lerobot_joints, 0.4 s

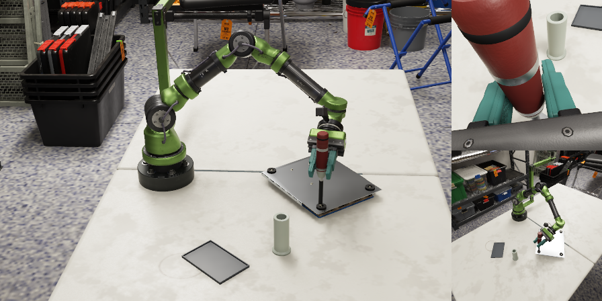R joints -17 48 -28 83 -71 84 -84, 457 -208 150, -19 -88 -44, -98 21 0, 34. Camera 422 -1718 1019, -12 87 -47, 99 11 -4
{"j1.pos": -16.5, "j2.pos": 48.3, "j3.pos": -28.0, "j4.pos": 83.5, "j5.pos": -70.7, "j6.pos": 84.0, "j7.pos": -83.5, "grip.pos": 36}

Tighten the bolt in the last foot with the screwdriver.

{"j1.pos": -16.2, "j2.pos": 48.6, "j3.pos": -27.9, "j4.pos": 83.2, "j5.pos": -70.4, "j6.pos": 83.8, "j7.pos": -83.6, "grip.pos": 0}
